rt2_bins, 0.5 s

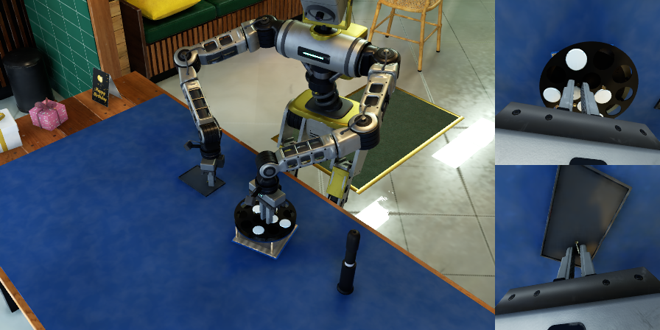R 425 -202 15, 0 0 -100, -91 -42 0, 12. L 544 104 103, 0 1 -100, -25 -97 -1, 14. Base. Camera 1542 733 1280, -63 -44 -64, -57 82 -1

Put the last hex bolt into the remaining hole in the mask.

0 128 128 128 128 128 128 255 128 128 129 128 128 128 222 128 128 128
